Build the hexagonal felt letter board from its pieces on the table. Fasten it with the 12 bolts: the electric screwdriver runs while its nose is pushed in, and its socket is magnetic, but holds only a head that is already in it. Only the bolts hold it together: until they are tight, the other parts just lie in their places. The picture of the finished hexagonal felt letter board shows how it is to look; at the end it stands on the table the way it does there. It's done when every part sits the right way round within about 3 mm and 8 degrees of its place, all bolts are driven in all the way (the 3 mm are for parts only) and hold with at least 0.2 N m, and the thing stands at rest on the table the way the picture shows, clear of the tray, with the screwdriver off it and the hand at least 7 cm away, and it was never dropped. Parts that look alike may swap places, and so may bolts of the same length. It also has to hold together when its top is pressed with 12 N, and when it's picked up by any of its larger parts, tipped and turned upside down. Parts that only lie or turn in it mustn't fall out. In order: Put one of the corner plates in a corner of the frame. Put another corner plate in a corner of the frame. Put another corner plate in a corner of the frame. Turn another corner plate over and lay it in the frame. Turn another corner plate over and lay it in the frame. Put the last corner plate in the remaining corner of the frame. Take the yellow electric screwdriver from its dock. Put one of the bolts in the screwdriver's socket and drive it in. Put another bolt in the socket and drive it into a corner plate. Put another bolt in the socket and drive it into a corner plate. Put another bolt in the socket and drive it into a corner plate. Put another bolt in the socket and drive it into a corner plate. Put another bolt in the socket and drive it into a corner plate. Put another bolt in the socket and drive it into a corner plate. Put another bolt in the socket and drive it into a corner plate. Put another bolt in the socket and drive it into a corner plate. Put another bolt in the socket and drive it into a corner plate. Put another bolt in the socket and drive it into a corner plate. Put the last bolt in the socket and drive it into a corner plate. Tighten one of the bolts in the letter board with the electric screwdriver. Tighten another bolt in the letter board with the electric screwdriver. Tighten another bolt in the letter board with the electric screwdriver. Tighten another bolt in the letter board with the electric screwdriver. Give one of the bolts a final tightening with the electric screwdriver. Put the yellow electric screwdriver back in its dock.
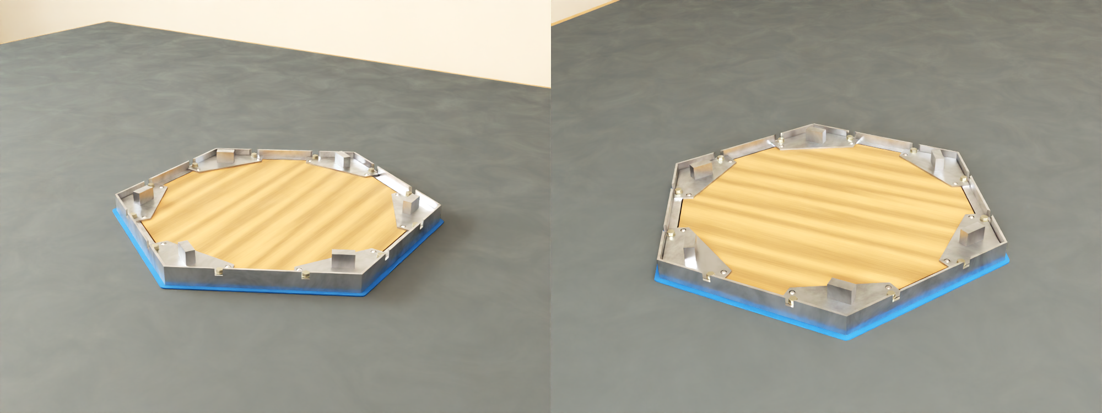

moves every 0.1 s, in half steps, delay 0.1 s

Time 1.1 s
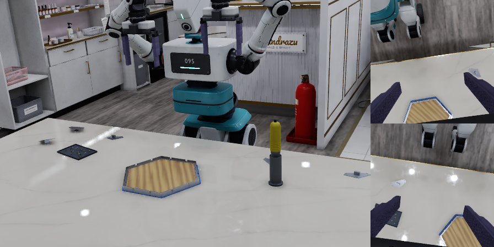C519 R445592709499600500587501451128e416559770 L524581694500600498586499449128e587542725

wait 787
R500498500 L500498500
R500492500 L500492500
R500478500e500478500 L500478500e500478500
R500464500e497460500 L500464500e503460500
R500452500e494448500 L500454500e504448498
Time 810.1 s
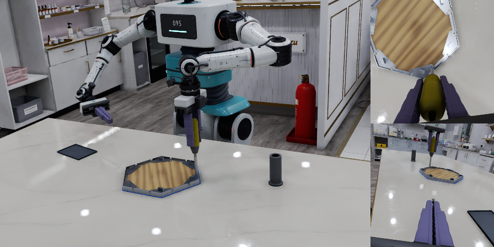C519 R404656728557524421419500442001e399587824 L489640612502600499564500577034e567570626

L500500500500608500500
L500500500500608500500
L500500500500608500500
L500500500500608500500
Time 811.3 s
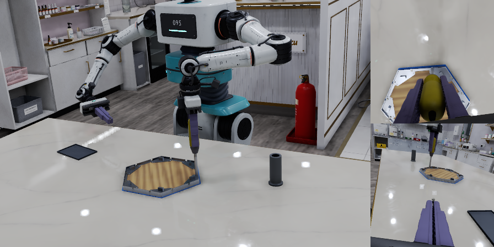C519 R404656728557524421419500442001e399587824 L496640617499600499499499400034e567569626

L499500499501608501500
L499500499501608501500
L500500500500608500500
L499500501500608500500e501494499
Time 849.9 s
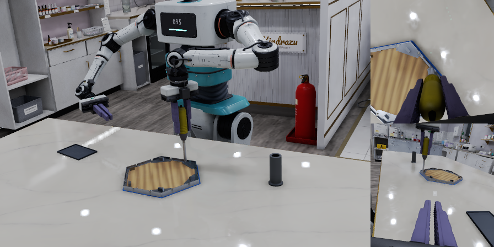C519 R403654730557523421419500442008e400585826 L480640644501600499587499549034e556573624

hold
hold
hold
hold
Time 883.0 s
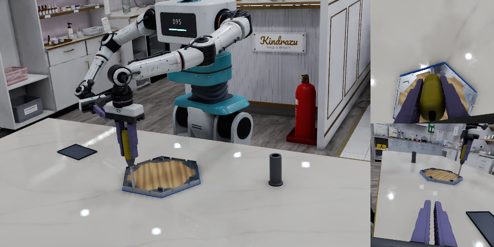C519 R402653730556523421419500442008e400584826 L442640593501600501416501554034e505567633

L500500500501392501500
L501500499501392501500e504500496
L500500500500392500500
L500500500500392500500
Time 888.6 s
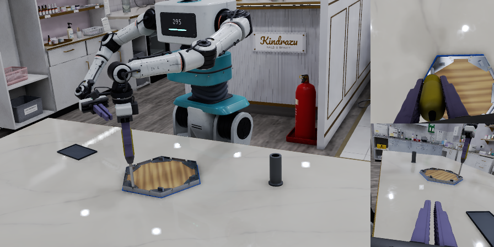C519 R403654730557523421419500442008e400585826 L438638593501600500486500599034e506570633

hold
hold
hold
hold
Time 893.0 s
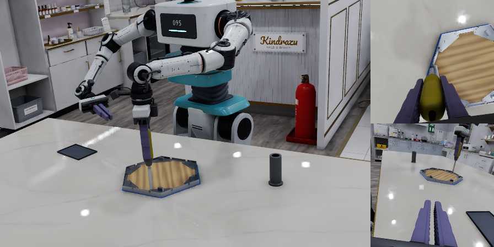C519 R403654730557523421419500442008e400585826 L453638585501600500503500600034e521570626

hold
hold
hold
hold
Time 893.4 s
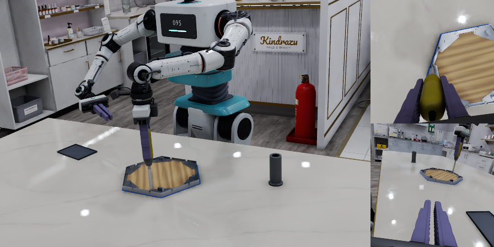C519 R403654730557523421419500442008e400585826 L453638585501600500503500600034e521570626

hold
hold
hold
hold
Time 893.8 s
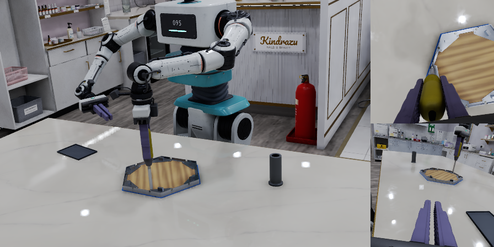C519 R403654730557523421419500442008e400585826 L453638585501600500503500600034e521570626

hold
hold
hold
hold
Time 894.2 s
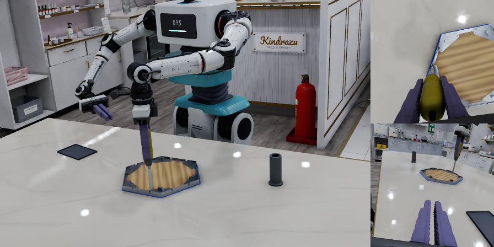C519 R403654730557523421419500442008e400585826 L453638585501600500503500600034e521570626

hold
hold
hold
hold
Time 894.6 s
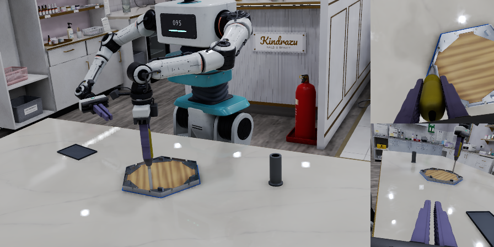C519 R403654730557523421419500442008e400585826 L453638585501600500503500600034e521570626

hold
hold
hold
hold
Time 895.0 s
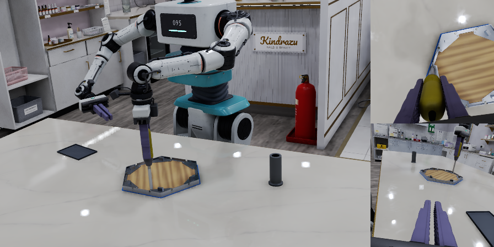C519 R403654730557523421419500442008e400585826 L453638585501600500503500600034e521570626

hold
hold
L494500500500490500500
L492504500500478500500
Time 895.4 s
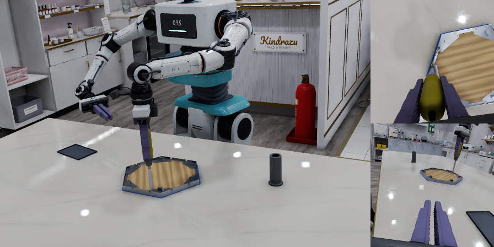C519 R403654730557523421419500442008e400585826 L453638585501600500502500600034e521570626

L492506500500472500500
L497504500500474500500
L500502500500484500500
hold
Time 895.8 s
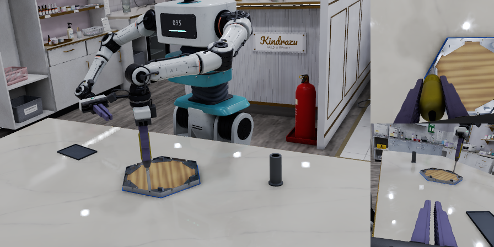C519 R403654730557523421419500442008e400585826 L453639585501600501484500599034e519571627

hold
hold
hold
L501502501
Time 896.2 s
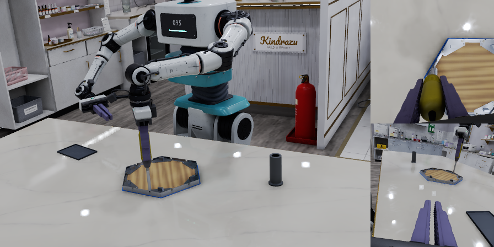C519 R403654730557523421419500442008e400585826 L453639585501600501483500598034e519571627

L501504501
L501506501
L503508500
hold
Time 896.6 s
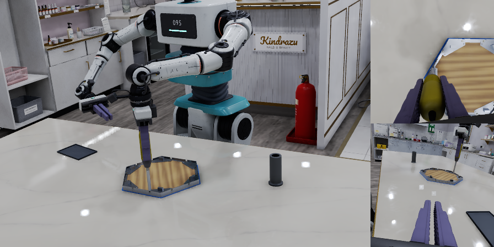C519 R403654730557523421419500442008e400585826 L453639585501600500483500598034e520571627

hold
hold
hold
hold
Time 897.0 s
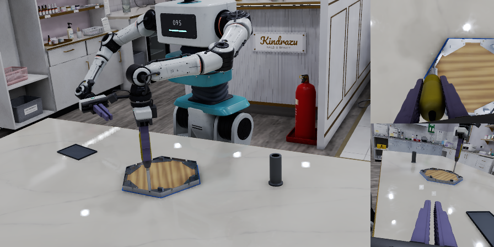C519 R403654730557523421419500442008e400585826 L453639585500600500483500599034e520571627

L501510501
L504520501
hold
L500500500
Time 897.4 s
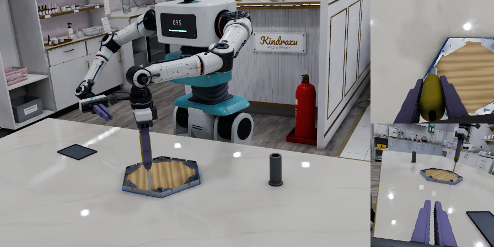C519 R403654730557523421419500442008e400585826 L453641585501600500483500599034e520572627

L500496500
hold
hold
hold
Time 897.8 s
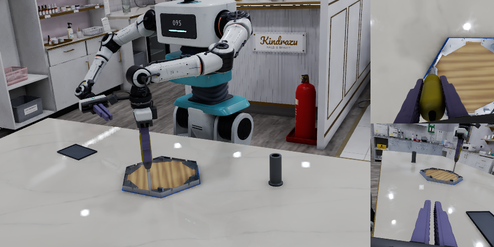C519 R403654730557523421419500442008e400585826 L453640585501600501483500599034e520572627

hold
L500498500500506500500
L500500500499526499500
L500500500499552499500
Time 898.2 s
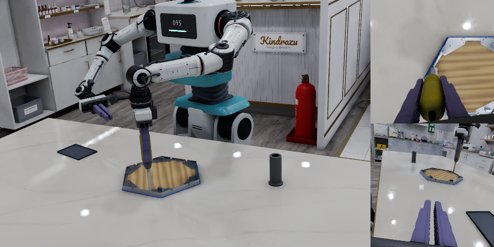C519 R403654730557523421419500442008e400585826 L453640585501600500487500599034e520572627

L500500500500580500500e497492500
L501500499500600500500
L500500500500606500500
L500500500499608499500
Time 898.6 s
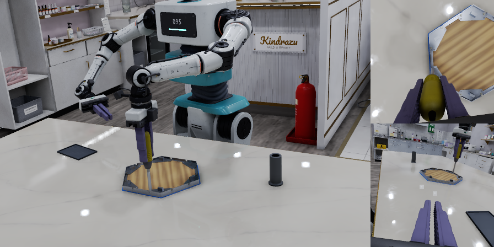C519 R403654730557523421419500442008e400584826 L451640587501600500549500587034e520571627

L500500500499608499500
L500500500500608500500e499492499
L500500500500608500500
L501500501500608500500
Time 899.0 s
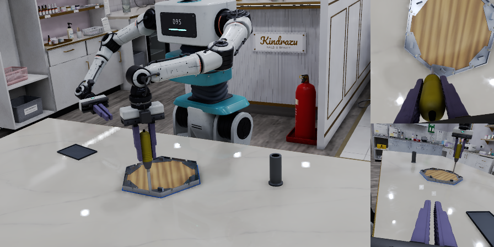C519 R403654730557523421419500442008e400585826 L451640590501600499597500524034e520570627

L501500501500608500500
L501500501500608500500
L501500501500608500500e499492499
L500500500500608500500
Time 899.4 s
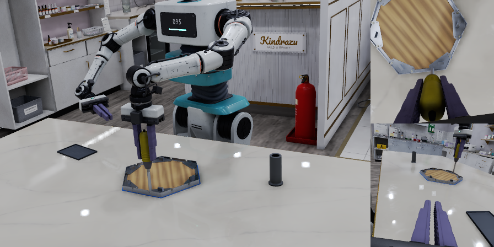C519 R403654730557523421419500442008e400585826 L453640593499600498584500445034e520570627

L500500500500608500500
L500500500499608499500
L500500500499608499500
L500500500500608500500e499494499
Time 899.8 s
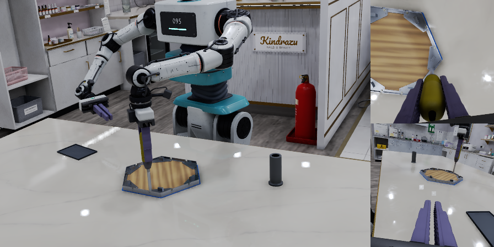C519 R403654730557523421419500442008e400585825 L457640593499600499517499401034e520569627

L500500500500608500500
L500500500500608500500
L500500500501608499500
L500500500501608499500
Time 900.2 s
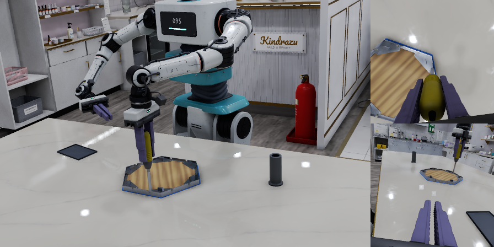C519 R403654730557523421419500442008e400584825 L459640590499600500440499420034e520568627

L500500500500608500500e500494497
L501500501500608500500
L500500500500608500500
L500500500500608500500
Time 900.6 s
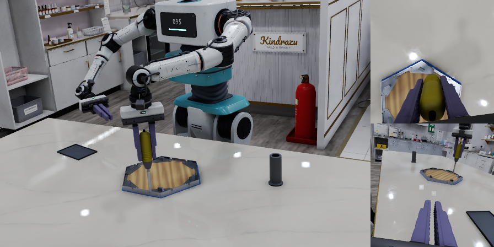C519 R403654730557523421419500442008e400585826 L458640587499600501401499490034e520568627

L500500500500608500500
L500500500500602500500e497494500
L500500500500582500500
L500500500499556499500
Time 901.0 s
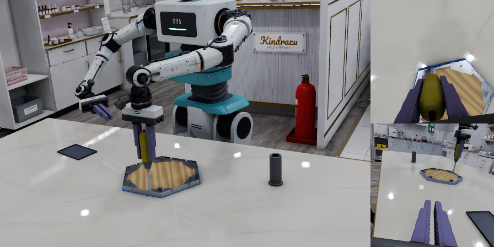C519 R403653730557523421419500442008e400584826 L456640585500600501422499562034e520568627

L500500500499528499500
hold
hold
hold
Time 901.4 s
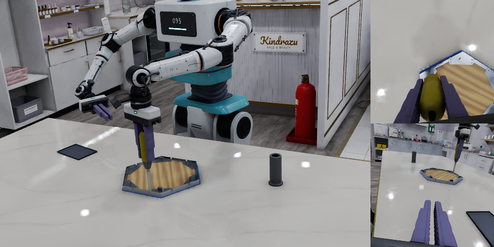C519 R403654730557523421419500442008e400584825 L455640585501600501435500576034e520567627

R500496500 L500494500
L500498500
L500506500
L499512501
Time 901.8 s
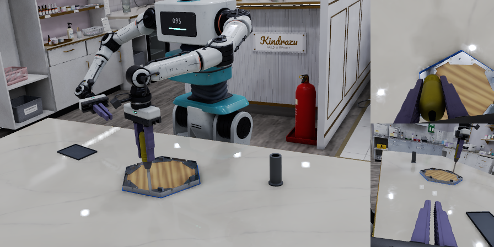C519 R403653730557523421419500442008e400584826 L455640585501600501434500575034e520567627

R500500500 L497504500
L499492499
L500492500
hold
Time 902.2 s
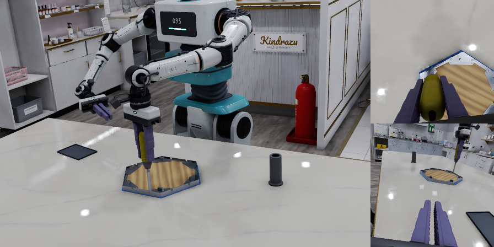C519 R403653730557523421419500442008e400584826 L455640585501600501434500575034e519567627

L500492500500500500500
hold
hold
hold
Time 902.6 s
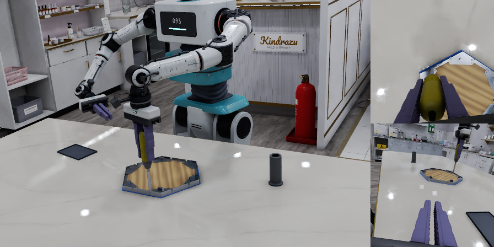C519 R403653730557523421419500442008e400584826 L455640585501600501434500575034e519567627

hold
L497500500
hold
L500500500
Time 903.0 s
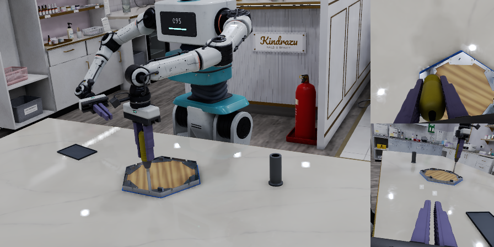C519 R403653730557523421419500442008e400584826 L455640585501600501434500575034e519567627

hold
hold
hold
L500500500500498500500
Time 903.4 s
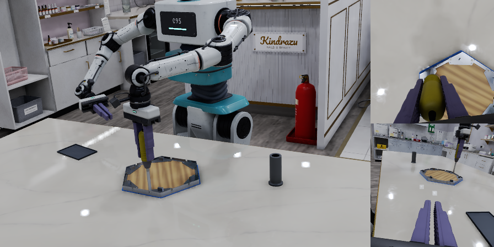C519 R403653730557523421419500442008e400584826 L455640585501600501434500575034e519567627

L500498500500480500500
L500496500500456500500
L500496500500428500500
L500496500500404500500
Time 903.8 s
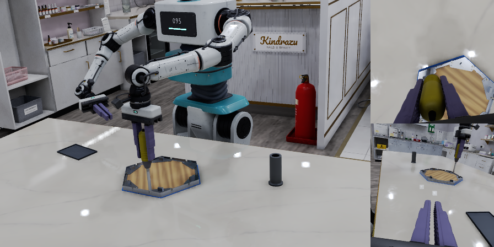C519 R403653730557523421419500442008e400584826 L456640585501600501419500558034e519567627

L501498501500394500500e501498499
L501498501500392500500
L500496500500392500500
L500496500500392500500
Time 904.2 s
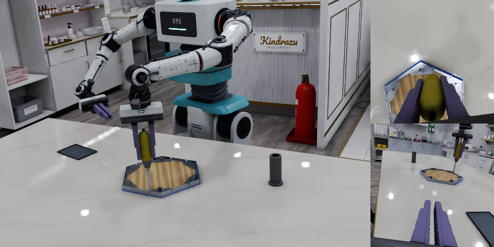C519 R403653730557523421419500442008e400584826 L458640587499600501402500482034e519568627

L500498500499392499500
L501498501499392499500e500498500
L501498501500392500500
L500496500500392500500
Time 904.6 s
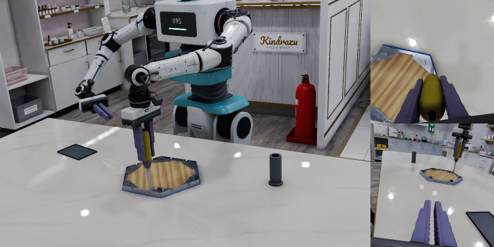C519 R403653730557523421419500442008e400584826 L458640590499600500446499416034e519568627

L501498501500392500500
L499498501500392500500e501500499
L500498500500392500500
L500496500500392500500
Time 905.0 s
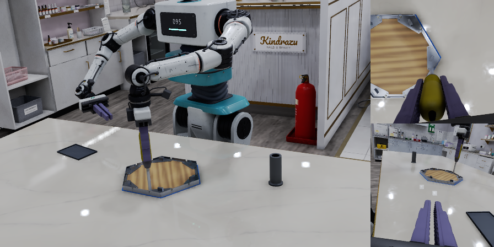C519 R403653730557523421419500442008e400584826 L456640593499600499525499403034e519569627

L499498501500392500500
L499500501500392500500e499500501
L499498501500392500500
L500496500500392500500
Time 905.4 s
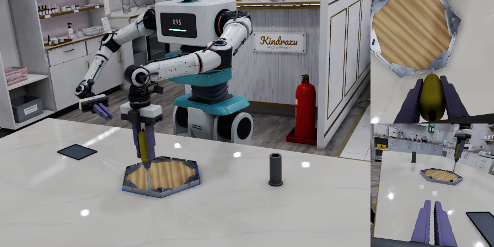C519 R403653730557523421419500442008e400584826 L452640593500600498588499452034e519570627

L500498500501392501500
L500498500499392501500
L500498500500392500500e503500500
L500498500500392500500
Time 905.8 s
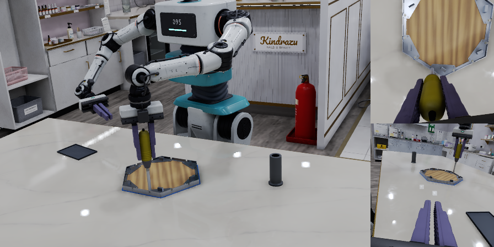C519 R403653730557523421419500442008e400584826 L450640590501600499595499531034e519571627

L499498499500392500500
L500498500500392500500
L500498500500392500500
L500498500499394501500e503500500
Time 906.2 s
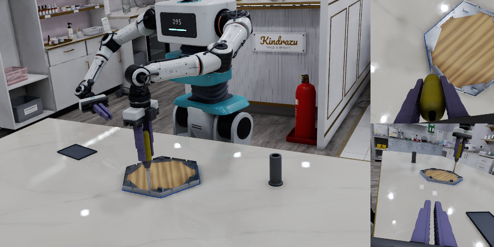C519 R403653730557523421419500442008e400584826 L451640587501600500542499591034e518572628

L500498500500412500500
L501498499500436500500
L500500500500464500500
hold
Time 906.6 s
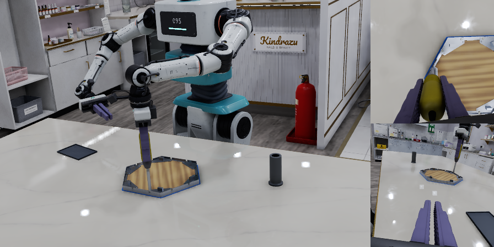C519 R403653730557523421419500442008e400584826 L453640585501600501484500599034e519572628

hold
L501498501500500500500
hold
L500498500
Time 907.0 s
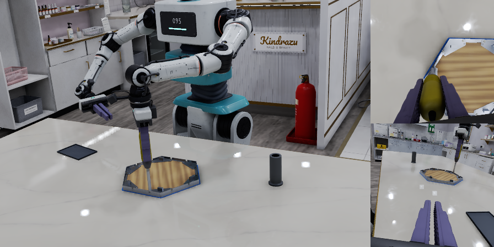C519 R403653730557523421419500442008e400584826 L453640585501600501482500598034e519573628

L500498500500504500500
L499498501500522500500
L499496499500546500500
L499498499500574500500
